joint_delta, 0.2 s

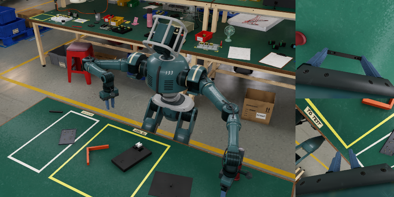R joints 88 69 -81 135 -85 96 0, 319 -249 172, 0 0 -100, 91 -42 0, 24. L joints 80 56 -90 40 -87 80 72, 519 572 59, 0 0 -100, 100 -4 0, 98. Torso joints 335. Base. Camera 1548 721 1202, -74 -42 -53, -49 87 -1

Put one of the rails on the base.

R504499504499506502503500 L514504480507513501503490 T496 B500500500
